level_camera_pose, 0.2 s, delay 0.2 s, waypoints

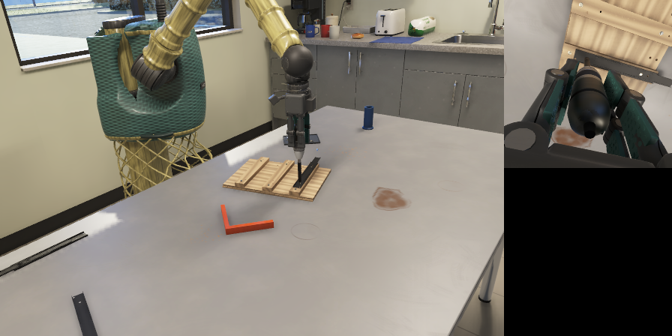R 114 438 1132, 1 100 2, 41 -2 91, 33. Base. Camera 1374, -3 42 91, 100 6 0
R529609533501600502541498591033 B500500500

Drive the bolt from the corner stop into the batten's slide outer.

R529609533501600502541498591023
